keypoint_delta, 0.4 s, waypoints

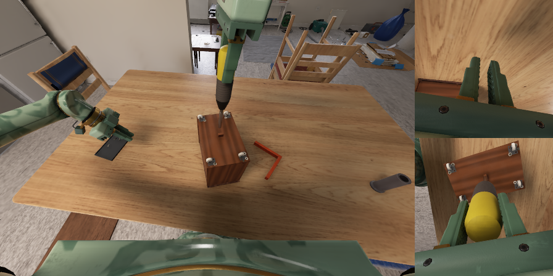R 37 151 285, -9 100 -1, -13 0 99, 37. L -324 461 342, 49 87 5, -4 -3 100, 12. Base. Head 0 54. Camera 562, 0 81 59, 100 0 0

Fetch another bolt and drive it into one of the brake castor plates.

R500499500495499536505499463 L474507510457520490478511505 B500500500 E500499
